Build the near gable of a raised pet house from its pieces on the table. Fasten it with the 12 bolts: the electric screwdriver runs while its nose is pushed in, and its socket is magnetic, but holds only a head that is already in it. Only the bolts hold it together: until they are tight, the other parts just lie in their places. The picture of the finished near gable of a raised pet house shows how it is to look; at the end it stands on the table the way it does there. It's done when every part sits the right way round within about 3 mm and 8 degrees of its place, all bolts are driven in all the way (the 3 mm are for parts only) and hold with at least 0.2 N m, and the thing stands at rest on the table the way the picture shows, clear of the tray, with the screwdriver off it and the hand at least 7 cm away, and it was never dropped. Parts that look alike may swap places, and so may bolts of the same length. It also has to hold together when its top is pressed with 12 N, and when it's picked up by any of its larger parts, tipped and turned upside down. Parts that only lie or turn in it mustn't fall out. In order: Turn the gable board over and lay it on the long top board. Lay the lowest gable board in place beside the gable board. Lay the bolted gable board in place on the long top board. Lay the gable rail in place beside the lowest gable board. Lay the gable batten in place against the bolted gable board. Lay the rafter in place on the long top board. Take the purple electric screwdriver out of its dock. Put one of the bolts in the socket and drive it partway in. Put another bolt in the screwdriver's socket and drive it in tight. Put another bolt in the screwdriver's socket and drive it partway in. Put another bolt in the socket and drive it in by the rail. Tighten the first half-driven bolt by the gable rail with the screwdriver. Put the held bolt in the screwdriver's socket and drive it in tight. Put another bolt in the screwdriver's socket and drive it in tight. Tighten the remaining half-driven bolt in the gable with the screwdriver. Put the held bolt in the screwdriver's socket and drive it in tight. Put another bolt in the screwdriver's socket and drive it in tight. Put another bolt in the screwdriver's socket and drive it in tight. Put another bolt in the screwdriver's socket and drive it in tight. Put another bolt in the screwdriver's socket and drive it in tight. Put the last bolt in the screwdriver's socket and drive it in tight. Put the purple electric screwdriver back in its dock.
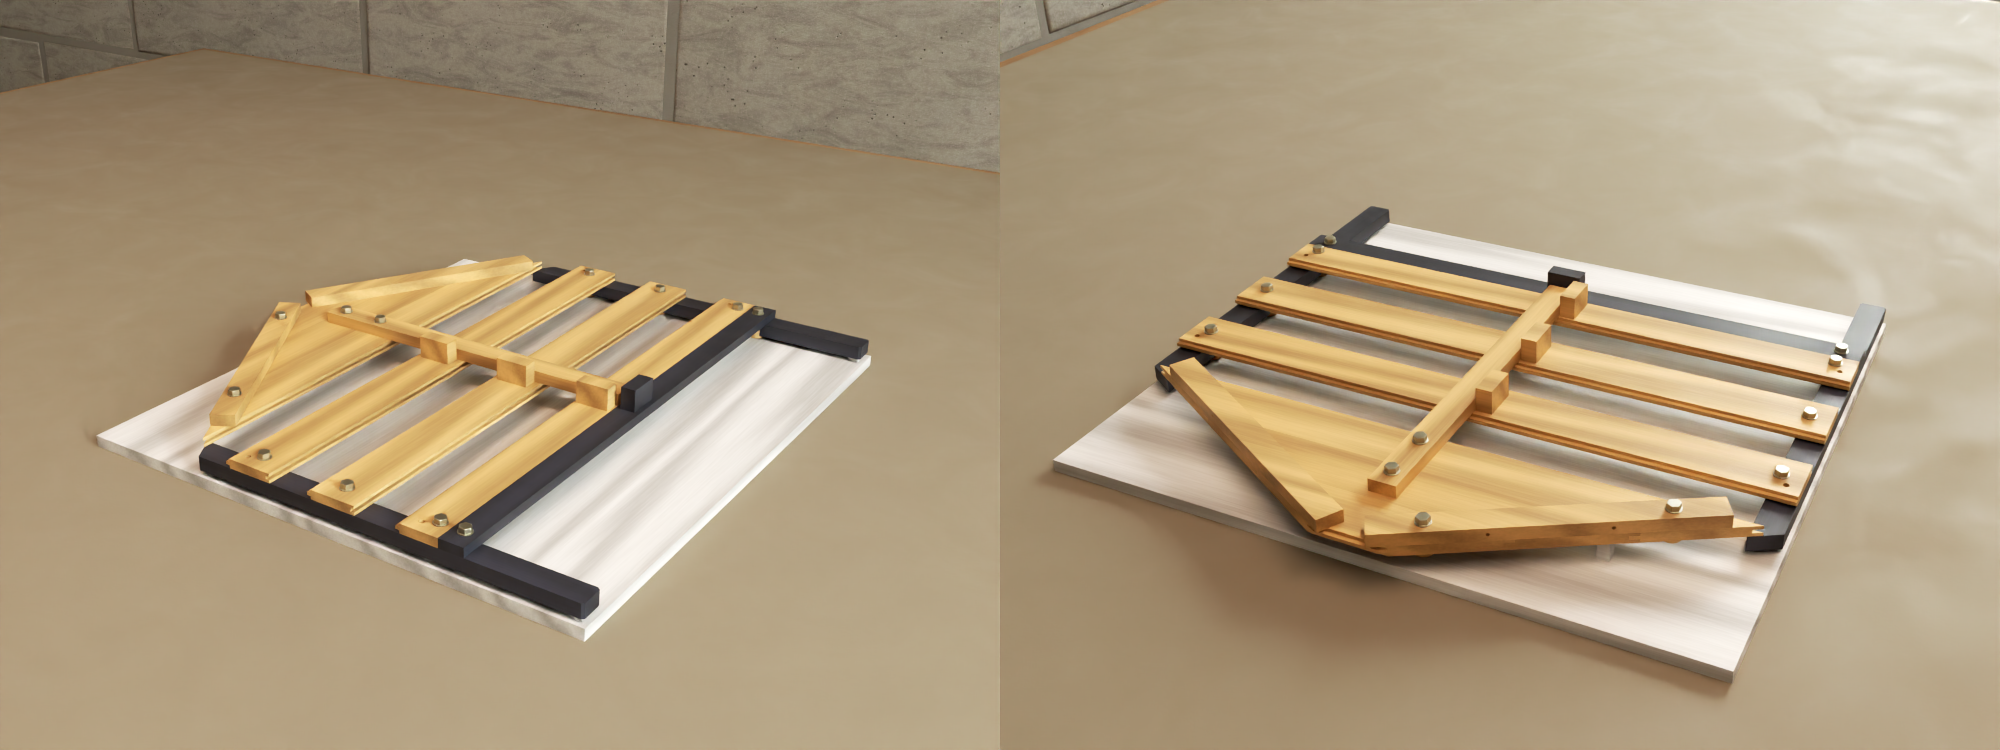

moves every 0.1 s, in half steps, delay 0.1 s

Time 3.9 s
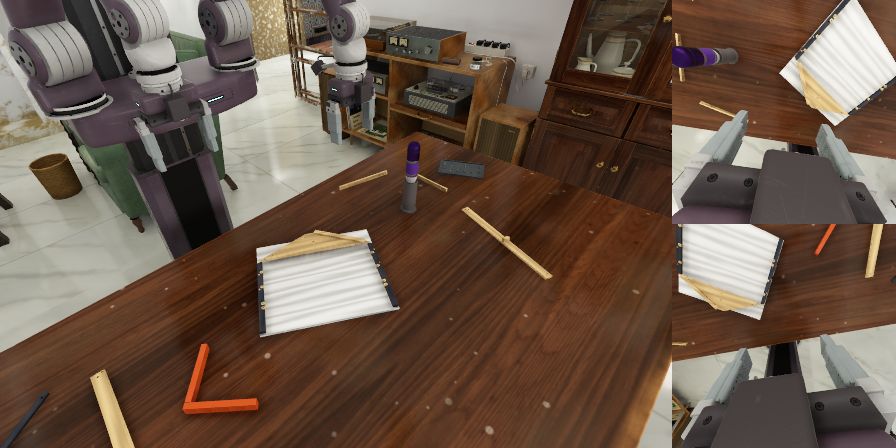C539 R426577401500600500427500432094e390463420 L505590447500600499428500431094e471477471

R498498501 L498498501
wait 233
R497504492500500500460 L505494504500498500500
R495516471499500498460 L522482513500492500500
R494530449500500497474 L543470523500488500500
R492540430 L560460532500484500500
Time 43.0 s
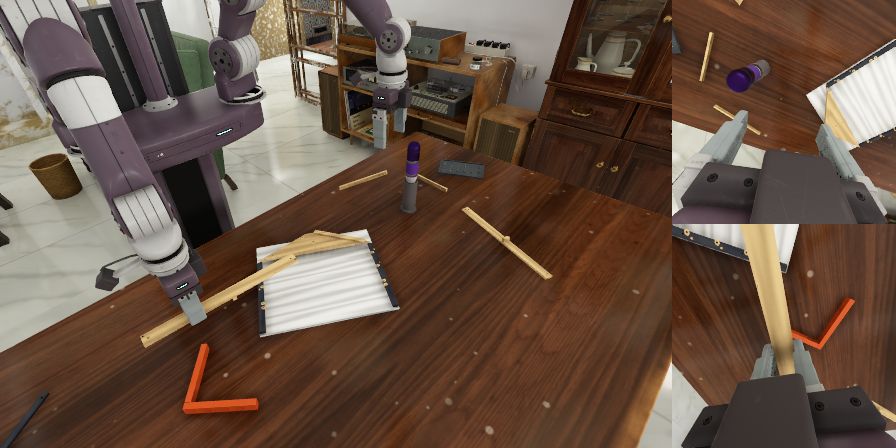C539 R429629351501600501561500421026e403517385 L530600458501600500443500418094e480500481

B504544449
B505552439
B507557432
L497498500 B508561427
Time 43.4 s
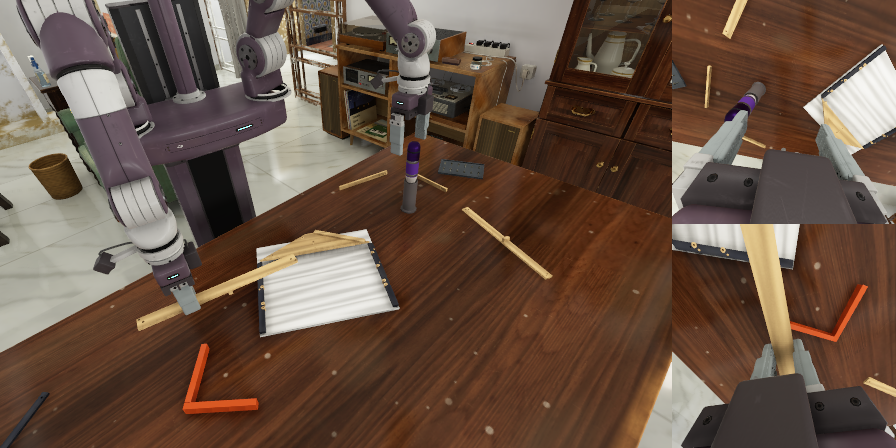C539 R424629358501600500546500411026e404517396 L543600446501600499430500429094e497500476

B508562426
B507560429
B507555435
B505548444
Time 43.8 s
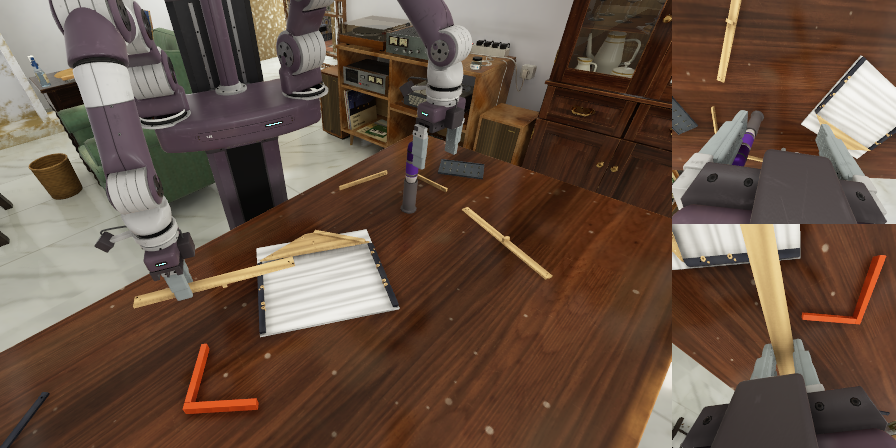C539 R420629367501600500526500404026e407517408 L554600428500600499416500445094e515500467

B504538455
B502526468
B501514484
hold
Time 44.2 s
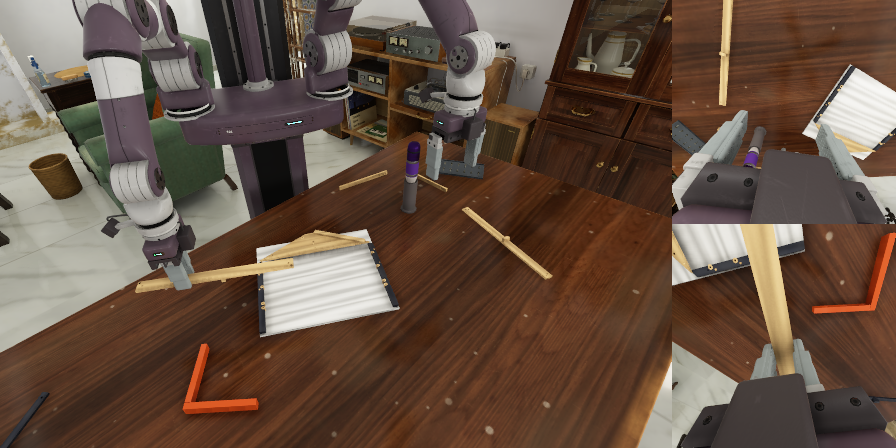C539 R418629371501600500517500401026e409517414 L558600418500600499411500454094e522499462

hold
hold
hold
hold
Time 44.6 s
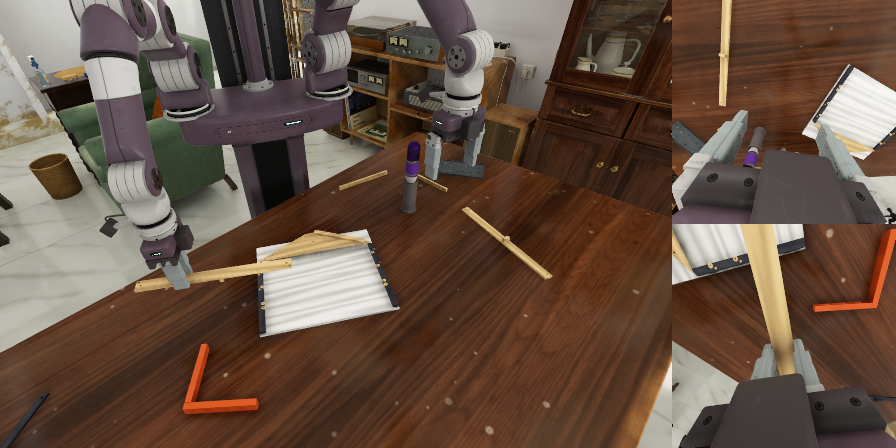C539 R417629371501600500517500401026e410516414 L557600418500600499411500454094e523500462

hold
hold
hold
hold
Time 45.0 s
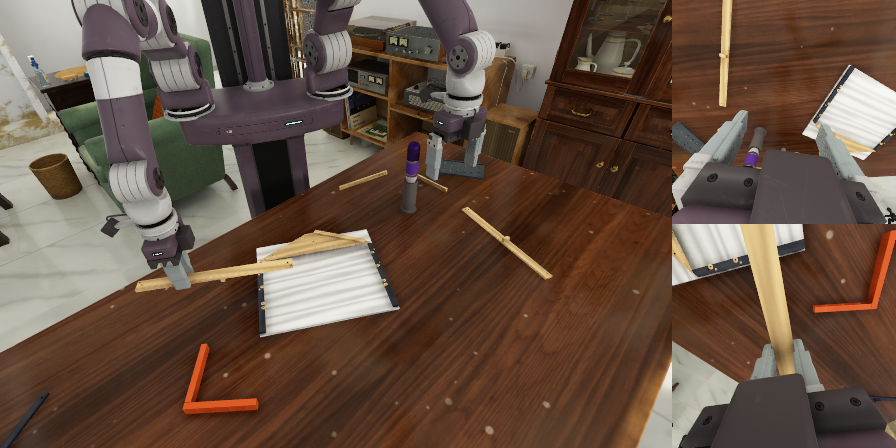C539 R418629371501600500517500401026e410516414 L557600419500600499411500454094e523500462

hold
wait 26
R498486501 L496504491494500495460
R498462501 L489516468479498486460
R493442498492506499500 L480526445463498475460
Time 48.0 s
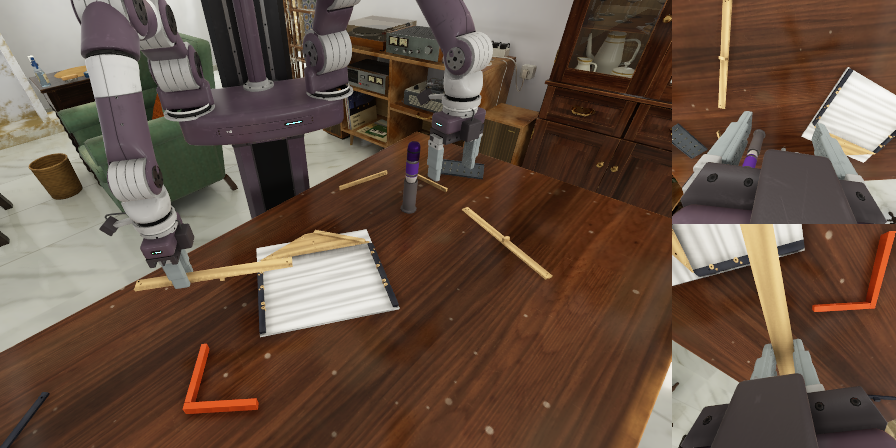C539 R418625371501600500517500401026e410514415 L556602415505600493412501453055e521499462

R487430492482518496500 L472530431451502469470
R480438480468526494500 L462532421442506466500
R471466469454528489500 L457530417437508467500
R464486459443526488500 L445524424436514476500
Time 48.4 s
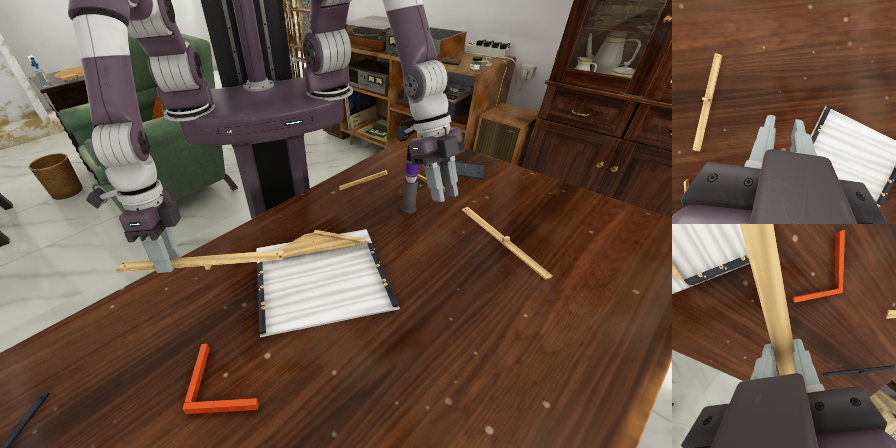C539 R414614367503597477500477403026e406504423 L550609399526586455411503455025e515503459

R456492458439522489500 L420512441436526491500
R459490463438520487500 L398498462436542508500
R475488471441518479500 L384486486443558518500
R509486483448502472500 L382480504451568522500
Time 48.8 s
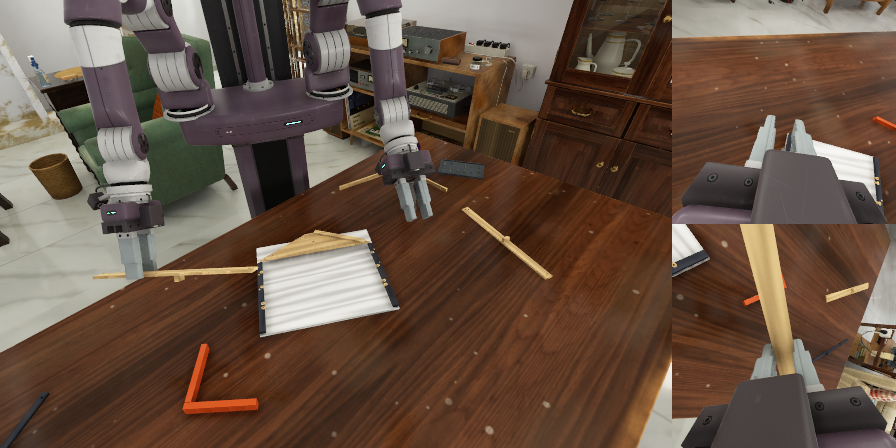C539 R406612358506577437481439423026e401505425 L530610390507558419402488482025e515511457

R558484501459470469500 L384480516456574521500
R595484516464444469500 L387478523457576520500
R609482528467430473500 L390478531459578519500
R606480537468426474500 L395478540461578517500
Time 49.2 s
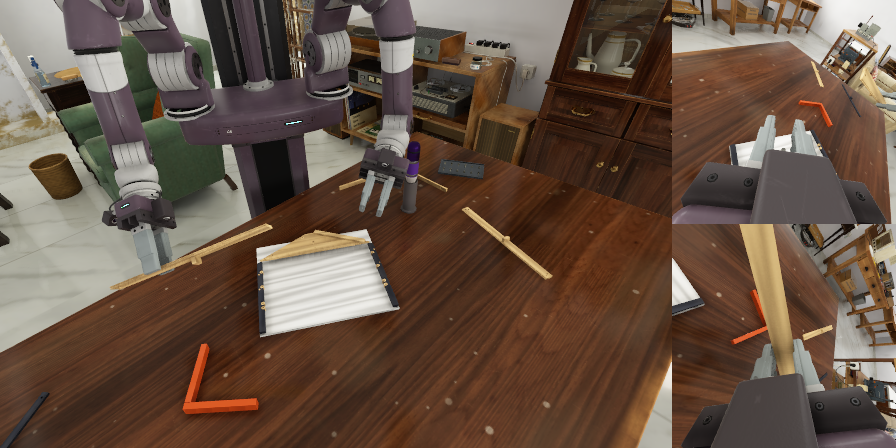C539 R423609360542553427489423438026e398512422 L507605394455530416411478539025e524521456

R604482547468426474500 L399476549461578515500
R598484553466424475500 L406476554463580511500
R594484557465424477500 L412480557464578509500
R587484562465424477500 L426484554468570507500
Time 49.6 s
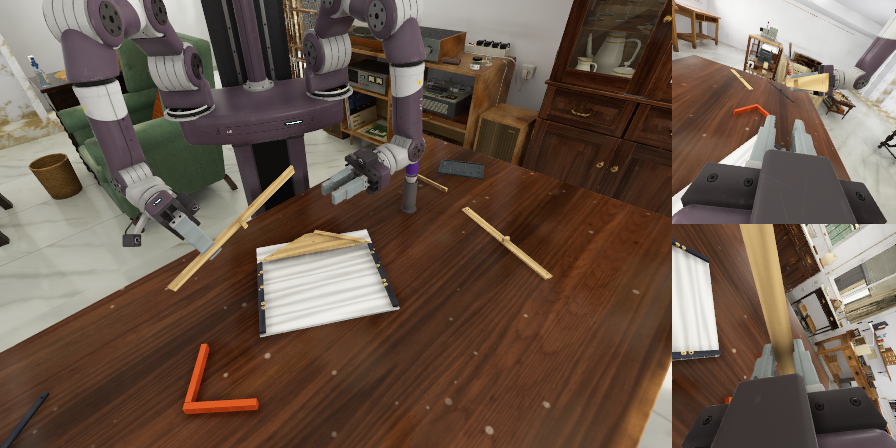C539 R444605370583527451504410457026e396523415 L486600405414506449448489585025e526531450

R584484567465424477500 L448488544476554505500
R576484570464426479500 L470492530485534504500
R571484574464428479500 L485496519493518500500
R559486568468438481500 L493496510496508501500
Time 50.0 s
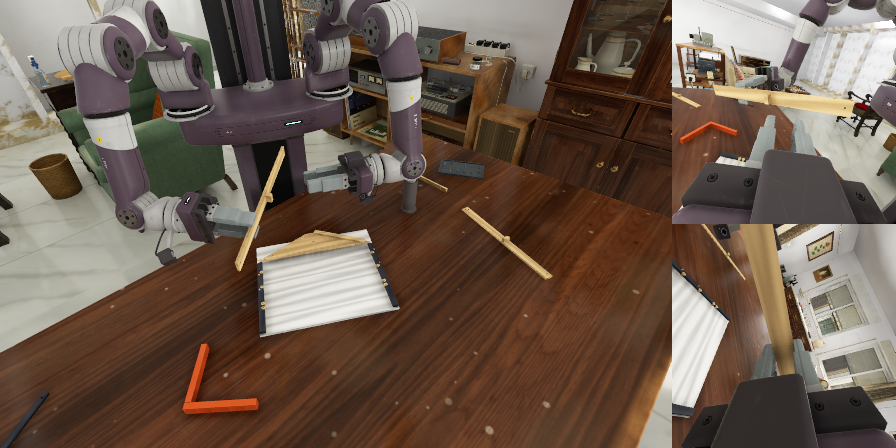C539 R461601384600506498505401485026e402534410 L479599412404499473474499596025e524535446

R542492551476454485500 L495498506497504500500
R525496533483470491500
R513496518491484494500
R506496508496494498500
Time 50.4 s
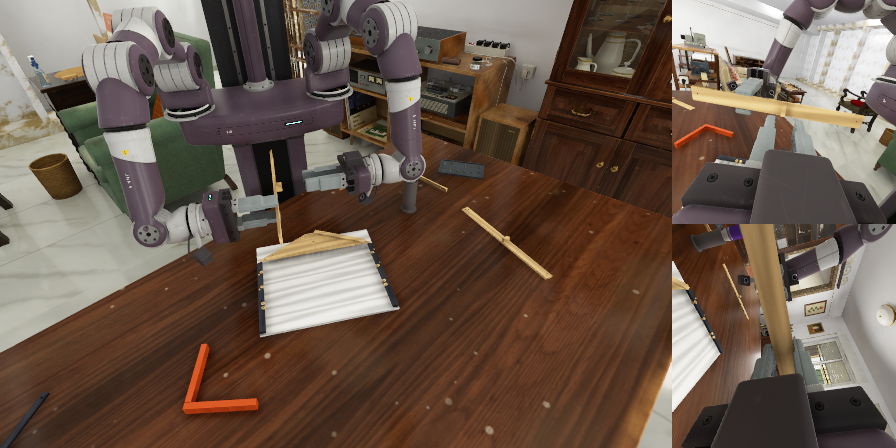C539 R468600391598499522500400499026e407538408 L478599412403499475475500597025e524535446

R504498505
R502500503500498500500
L500498503
hold
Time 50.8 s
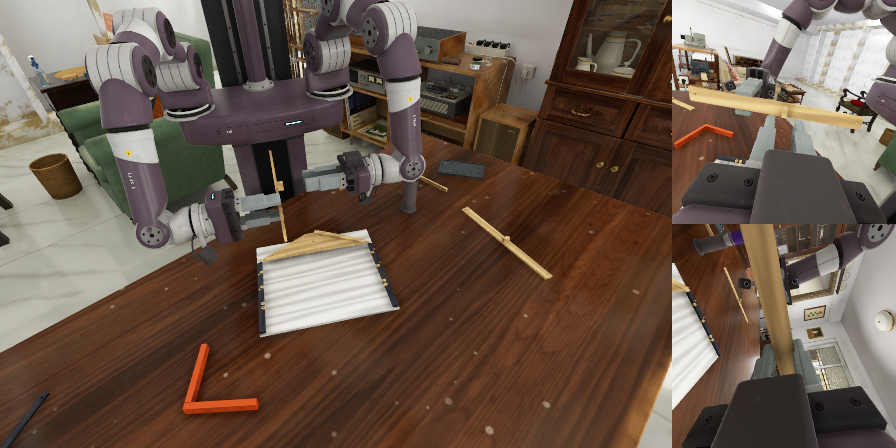C539 R469600391597499524500400499026e408539408 L478599412403499475475500597025e524535446

hold
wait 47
L498498501
L475500497502502499500
L446504488502504499500
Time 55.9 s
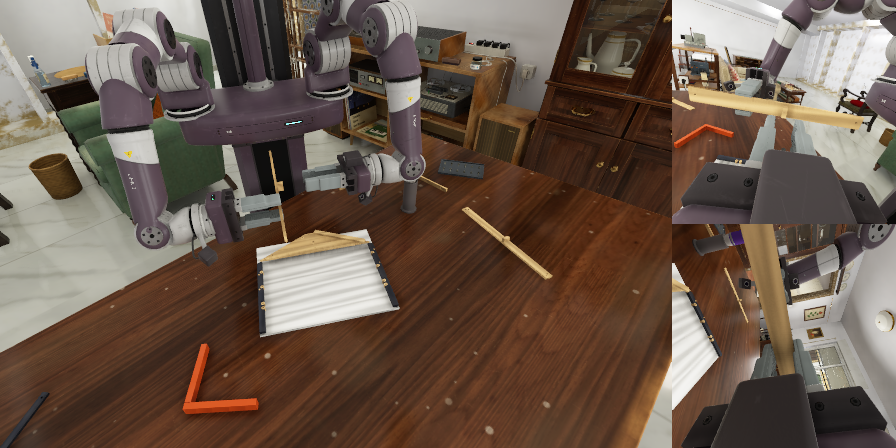C539 R469600391597500523500400499026e408539408 L476599412403499476476499597025e522535445

L436504486500504497500
L443502488
L464500495
hold
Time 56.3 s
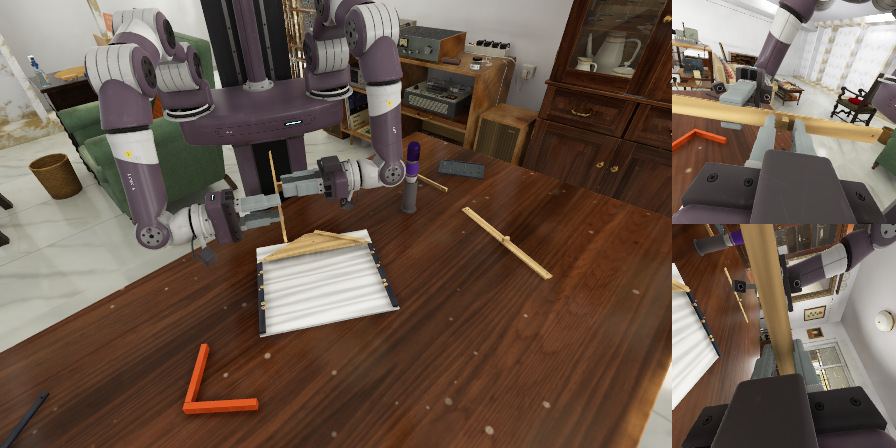C539 R468600391597499523500400499026e408539408 L465600409403500478478499597025e514534441

hold
L501498502500500500475
hold
hold
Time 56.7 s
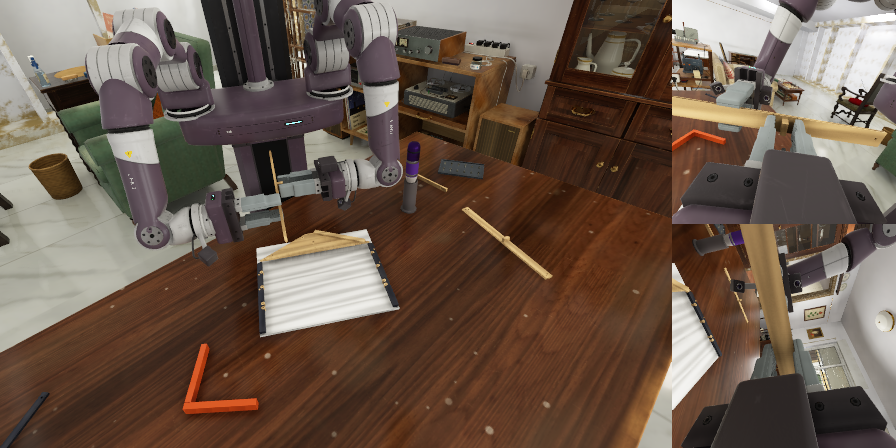C539 R469600391597499523500400499026e408539408 L465600409403500478478499597007e514534441

hold
hold
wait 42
R500498503500500500514
R500498503500500500513
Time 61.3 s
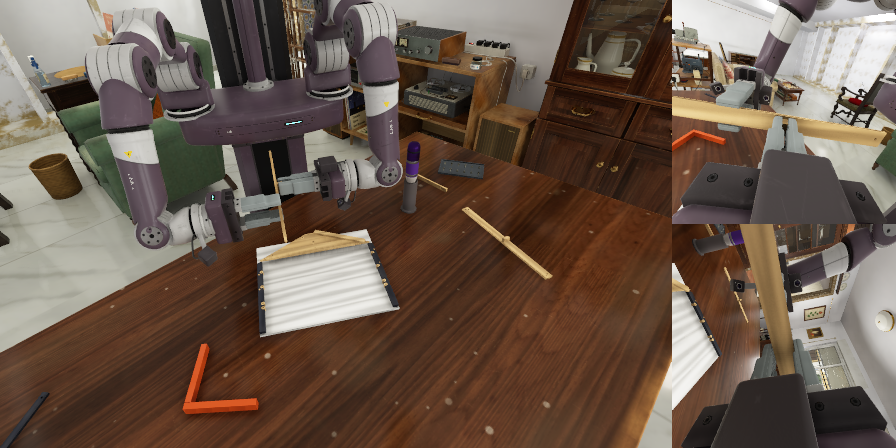C539 R468600391597499523500400499034e408539408 L465600409403500478478499597007e514534441

hold
hold
R487498500
R462496493
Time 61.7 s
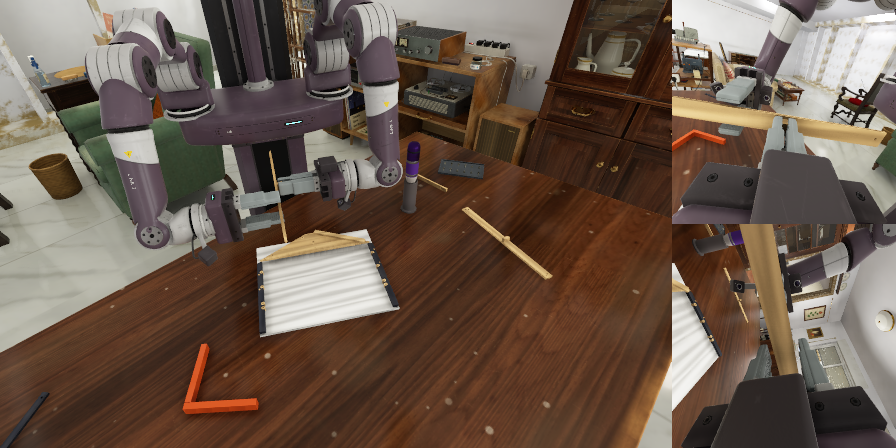C539 R468600391597499523500400499039e407539408 L465600409403500478478499597007e514534441

R439496479504510502500
R425500461513528508500
R420506448523546510500 L510500497502494499500
R424510440531562514500 L537502489508480497500
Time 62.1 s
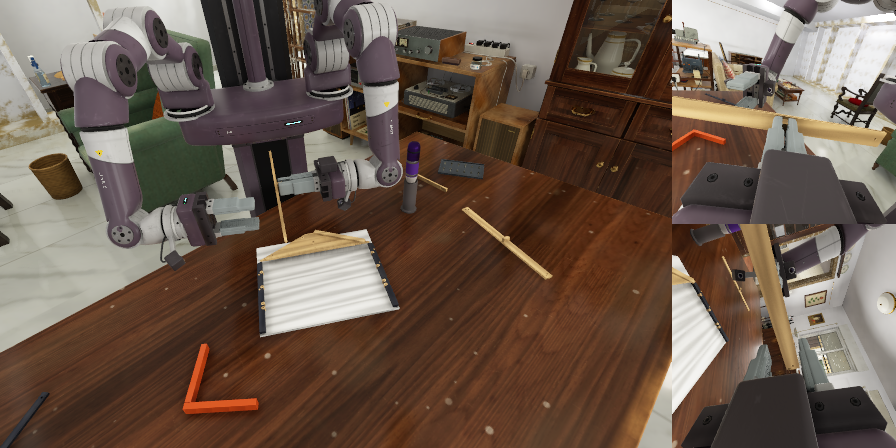C539 R452600383600502504503401489039e395536409 L465600409403501476476499597007e515534442

R424510437535572516500 L569506475516462495500
R422508441536574518500 L590510457525438493500
R418510445537574519500 L603512444533422490500
R410512448536574518500 L610514444536418488500e503450543
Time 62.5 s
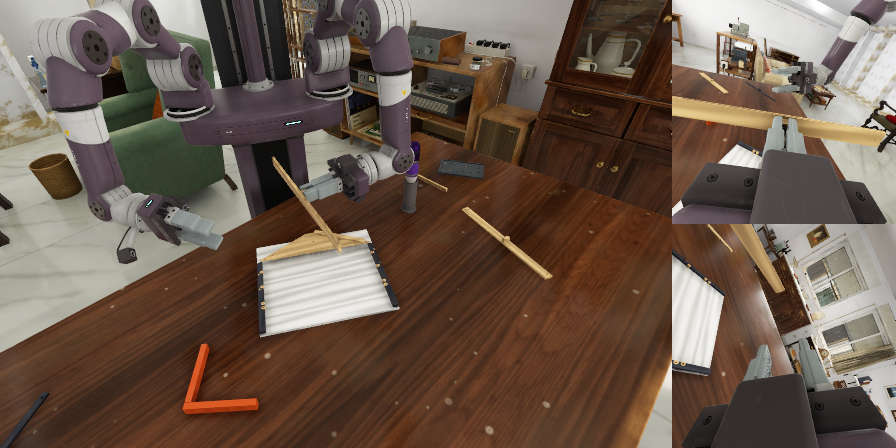C539 R435603370588520456501408462039e387526415 L483602399421513440439485578007e522528448

R402514451535574519500 L615516450538418487500
R397514457535574519500 L618518460536420485500
R395512464536576521500 L622520472538422484500
R391510469534576522500 L624520481538426484500
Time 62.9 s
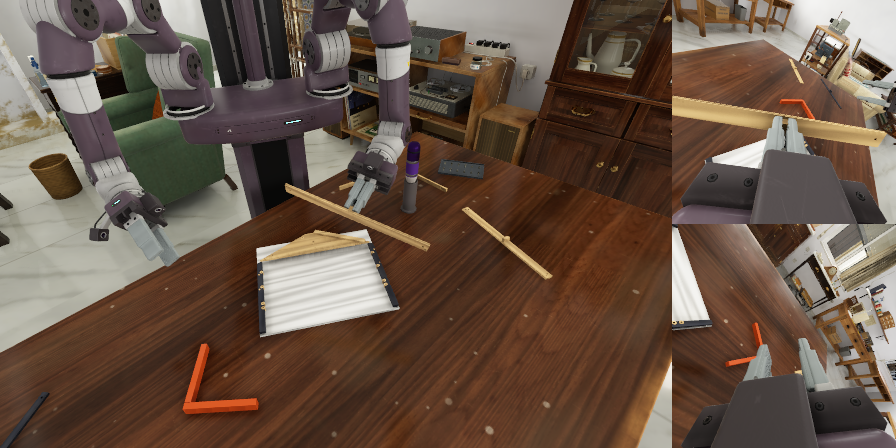C539 R413606361550545426486420442039e387514422 L508607390467539414406479527007e519518455

R389510476534574525500 L626518490538428481500
R385510484535572526500 L626516500538430481500
R396506499541558527500 L602518505542436486500
R417498520551534527500 L553526507548448496500
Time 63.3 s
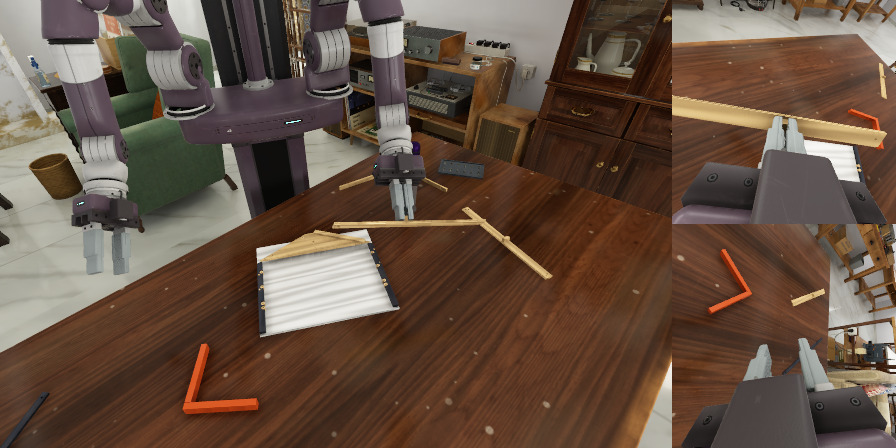C539 R390609358503569428468432434039e391505427 L534612389514563424404490474007e514511457

R442486536561514521500 L491532504548466506500
R464476548566504508500 L430534500541486517500
R476470554569498498500 L396534499534502522500
R477468555566490495500 L390534504532512519500
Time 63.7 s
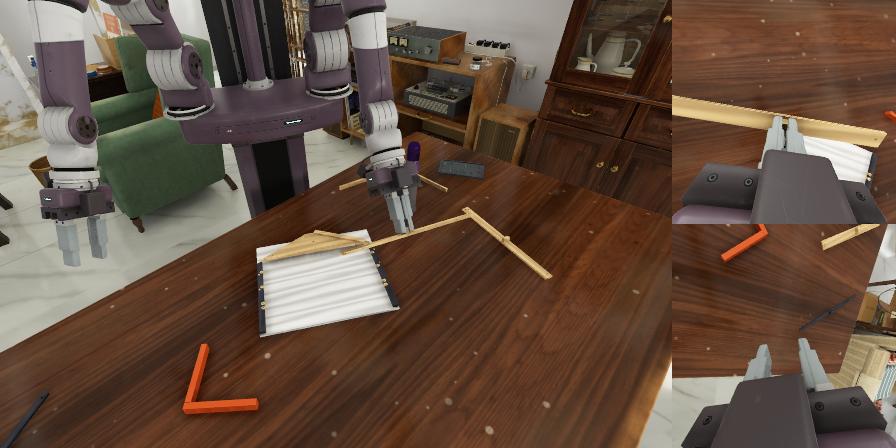C539 R381605367495594466469466411039e391497431 L524619389516585449409492458007e505510451

R482472549558484496500 L389532509534520515500e455518484
R491478534540484497500e490504480 L389534516536524511500
R495486524526488498500 L389536522538526507500e449526476
R498492511514492499500e496500485 L393536524536528505500
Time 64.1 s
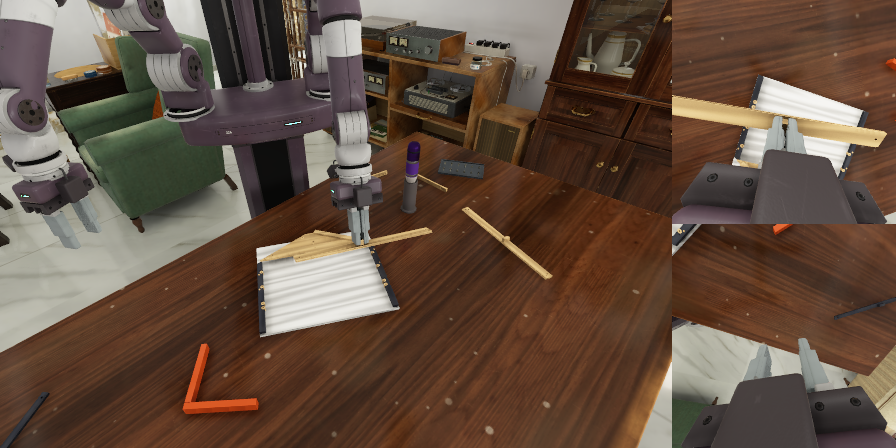C539 R378600374500600496478496403039e389498429 L501627392503596471404494471007e496513446

R500498510509496498500 L400544531537524502500e450540470
Re500496493 L407542530534512502500
R502500506503500500500 L427560530527502502500
L456578515515498504500
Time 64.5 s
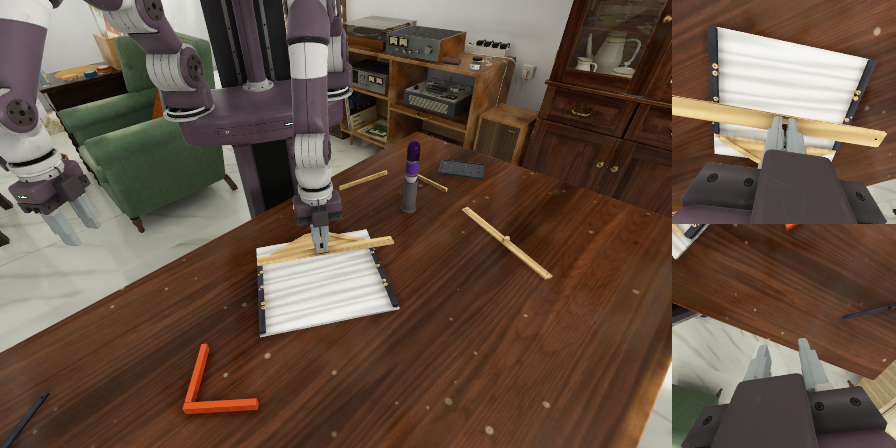C539 R378600375500600500480500402039e388498428 L481637398500600496402499480007e485522439

L483588508507498502500
L498568504
L504542505
L502520503
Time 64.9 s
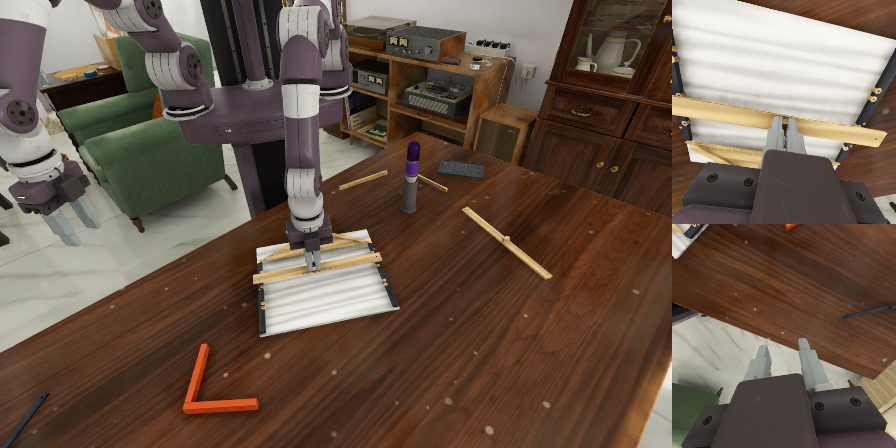C539 R378600375500600500480500402039e388498428 L479653399499600500402499479007e483534434

L501508502
L501504502
hold
hold
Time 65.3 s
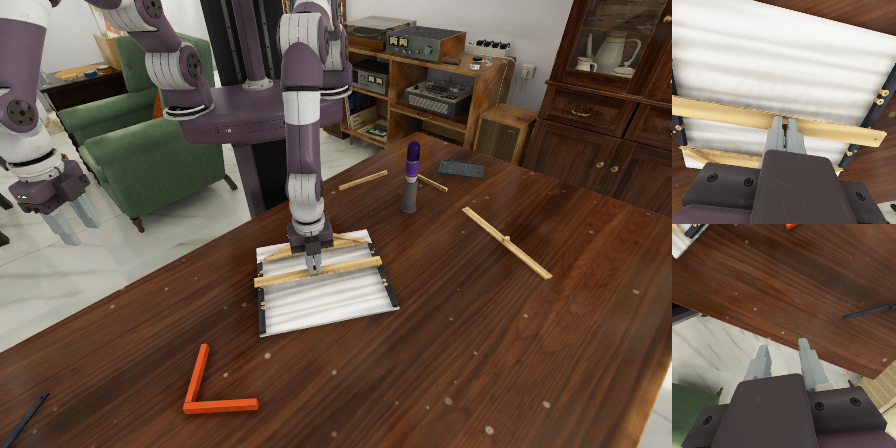C539 R378600375500600500480500402039e388498428 L479654399499600499402499479007e483536434

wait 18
L501500502
L505506504
L506514505500502497500
L505516506
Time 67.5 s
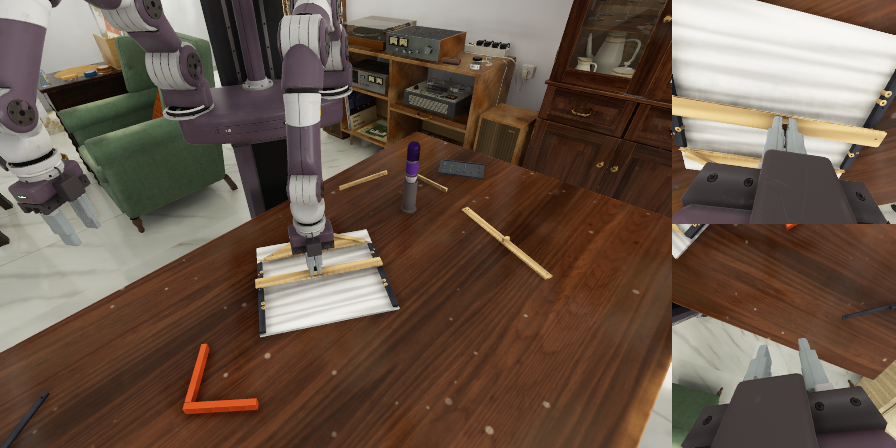C539 R378600375500600500480500402039e388498428 L480656400500600499402500479007e483537433

L501514504
L501510504
L501506502
hold
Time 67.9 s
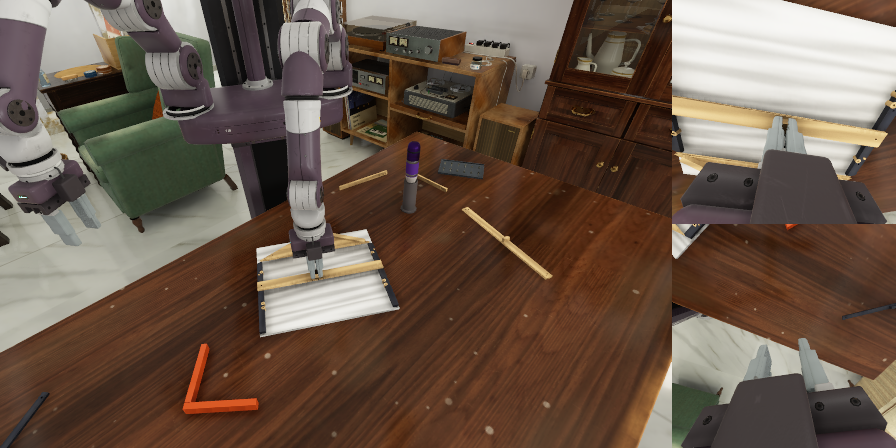C539 R378600375500600500480500402039e388498428 L480658400501600499402500480007e483539433

hold
hold
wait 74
L502504503500500500514
L502504503500500500508
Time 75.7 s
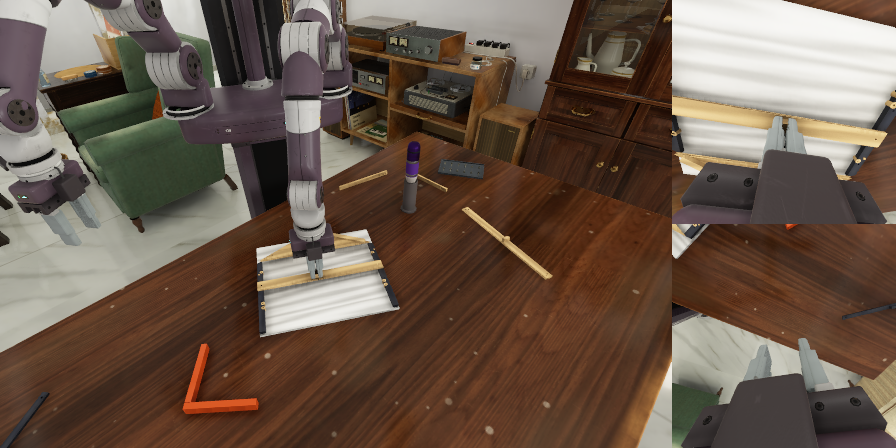C539 R378600375500600500480500402039e388498427 L480658400500600499402500480008e483539433

L501502502
hold
L501492502
L504468502500498500500
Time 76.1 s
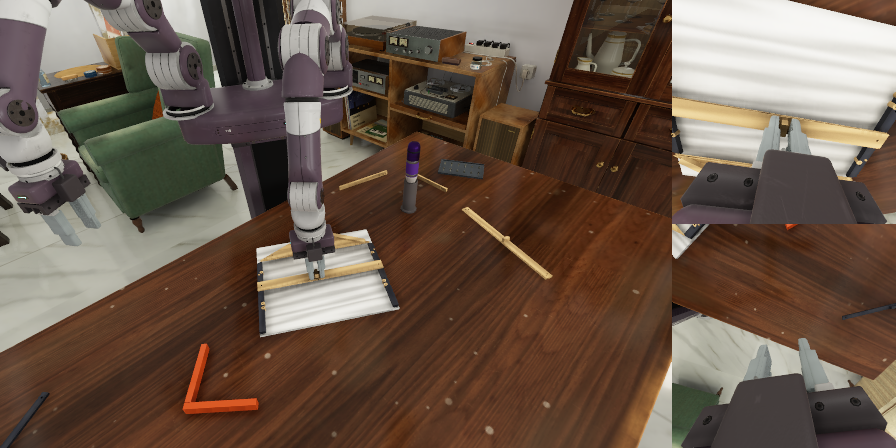C539 R378600375500600500480500402039e388498428 L480659400501600500402500480015e483539433

L514446502500494500510
L544444502500480500500
L577456502500466500500
L595472506500458500500
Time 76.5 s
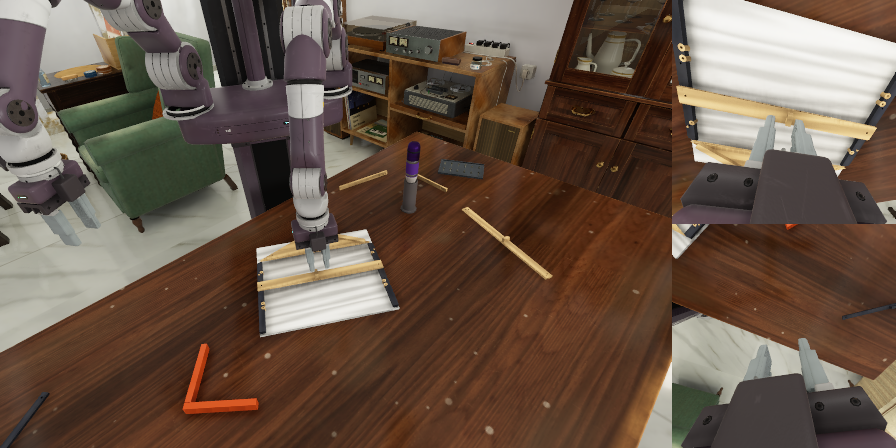C539 R378600375500600500480500402039e388498428 L486649400500600499405500470025e489530435

L601484511500454500500
L602492513500452500500
L604494514500452500500
L606496515502452499500
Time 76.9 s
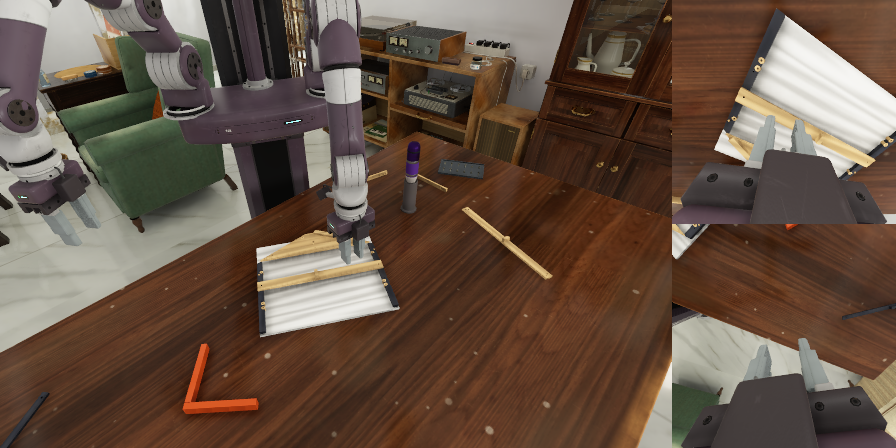C539 R378600375500600500480500402039e388498428 L508646401500600499420499440025e504528437

L606498515502452499500
L606496515500454497500
L605496516499454498500
L607498519499454498500
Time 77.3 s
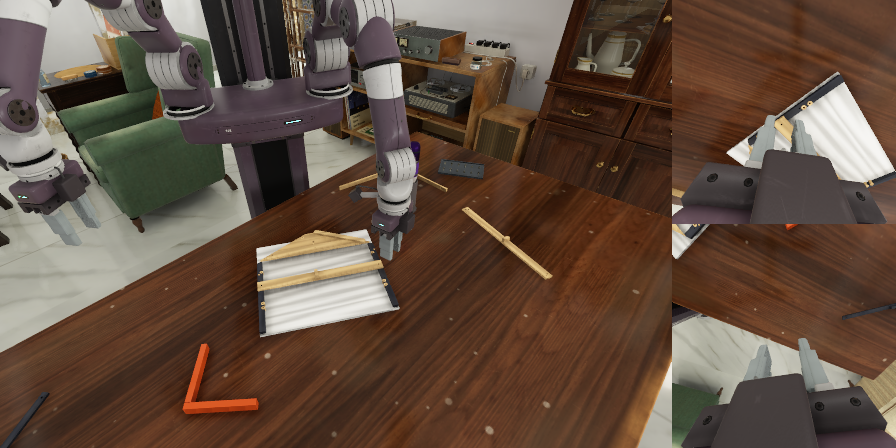C539 R378600375500600500480500402039e388498428 L530645404500600500445500416025e518530440

L607500522500456497500
L605502526500458497500
L602502528499458498500
L600502529500460500500
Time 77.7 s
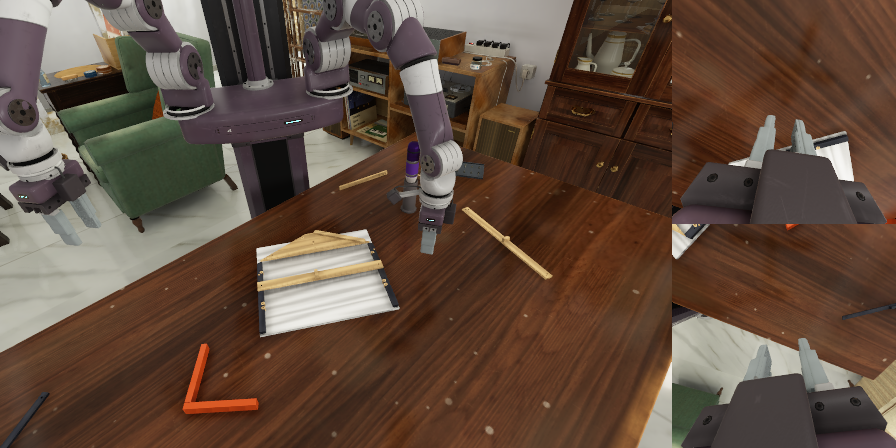C539 R378600375500600500480500402039e388498428 L553645408500600500475499403025e531533445

L601504534502460499500
L601504537500462497500
L600502539500464497500
L599502541499464498500
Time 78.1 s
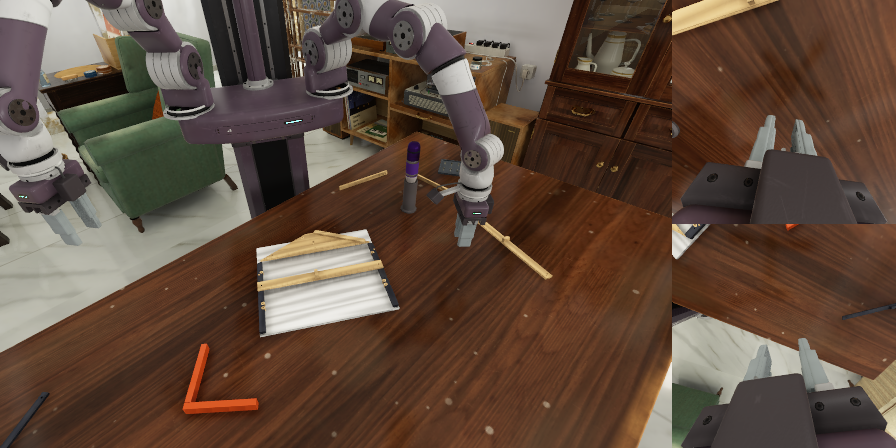C539 R378600375500600500480500402039e388498428 L574646415499600500504500400025e543539450

L597504542499464498500
L594504544500466497500
L584502544500470497500
L562500536500476497500
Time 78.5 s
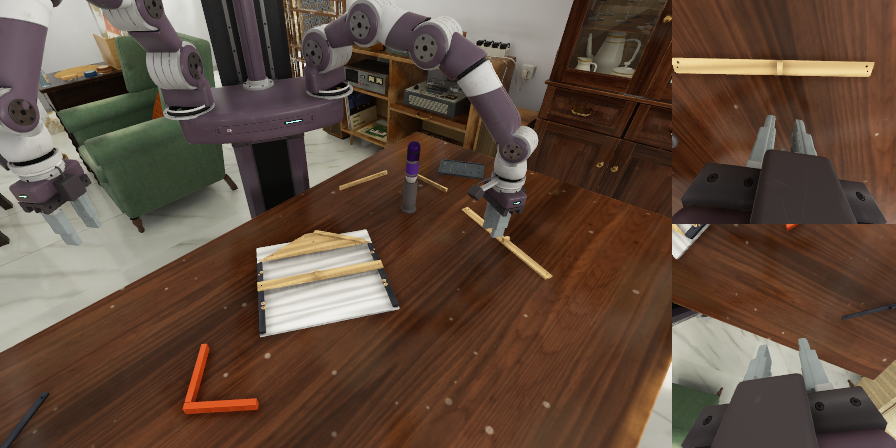C539 R378600375500600500480500402039e388498428 L595647423500600499529500404025e552547457

L541498524499484498500
L522498513499492498500
L509500508502496499500
L504498505
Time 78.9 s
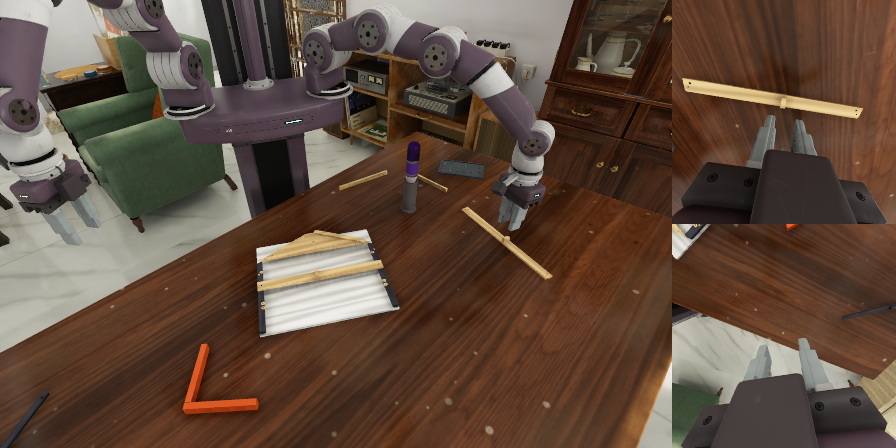C539 R378600375500600500480500402039e388498428 L603647427500600499538499408025e555551459

L500498503500498500500
hold
L498498501
hold
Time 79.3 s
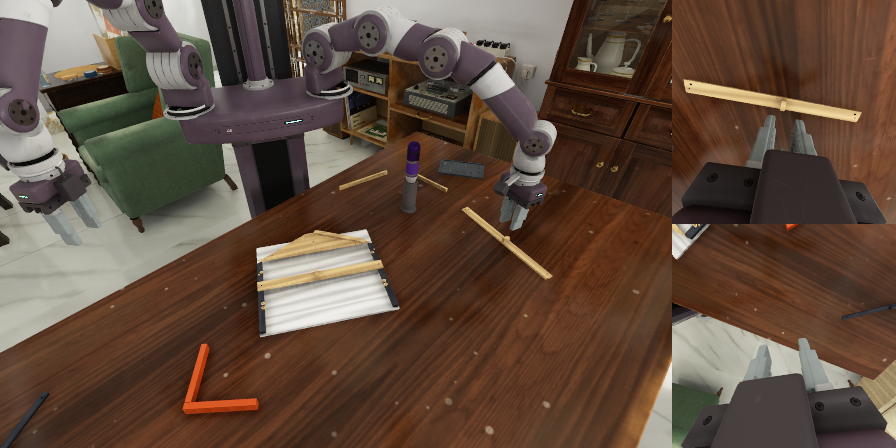C539 R378600375500600500480500402039e388498428 L604647428500600499540500408025e555551460

hold
L498498501
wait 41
L498502501
L498518504
L498536507500502500500
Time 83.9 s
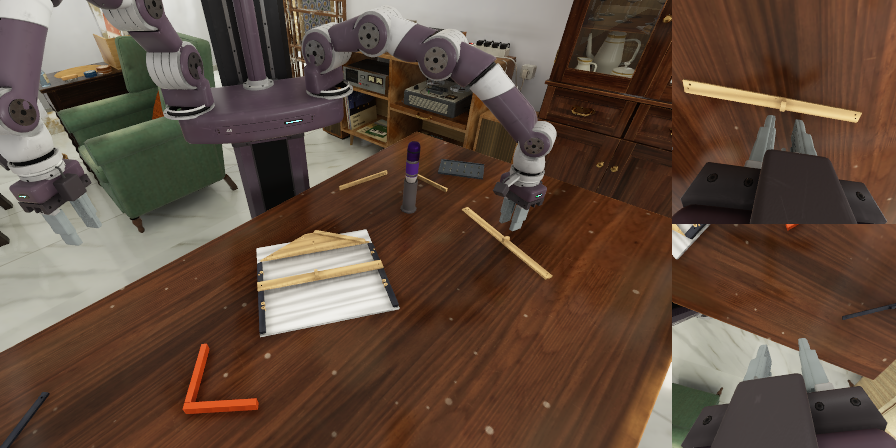C539 R378600375500600500480500402039e388498428 L603649428500600500540500408025e556553460

L500548507
L501550504
L500542503
L501528502
